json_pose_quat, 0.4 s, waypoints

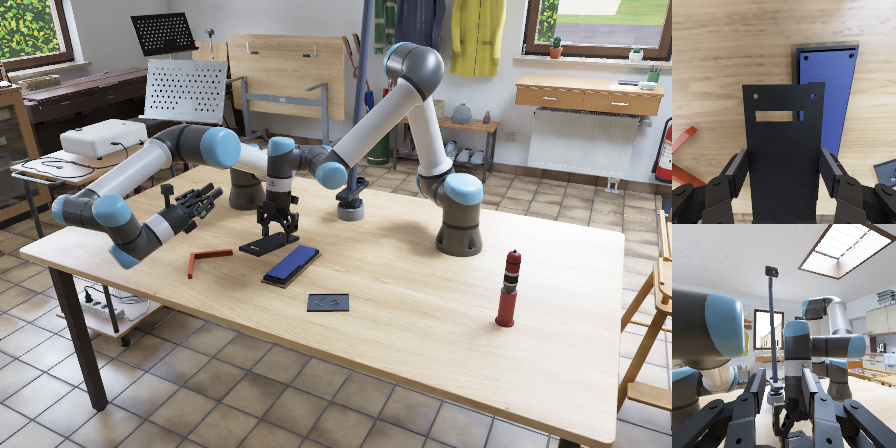R 561 -150 282, -88 32 34, 34 94 0, 40. L 409 -52 97, 15 -4 -99, 5 100 -3, 71. Camera 1565 768 819, -79 -42 -44, -46 89 -2
{"right": {"position": [0.561, -0.150, 0.282], "rotation": [0.806, -0.100, -0.565, -0.142], "gripper": 0.040}, "left": {"position": [0.409, -0.052, 0.097], "rotation": [0.078, 0.022, 0.997, -0.018], "gripper": 0.071}}

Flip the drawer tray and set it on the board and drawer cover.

{"right": {"position": [0.562, -0.150, 0.282]}, "left": {"position": [0.398, -0.021, 0.066], "rotation": [-0.009, 0.002, 1.000, -0.004], "gripper": 0.065}}
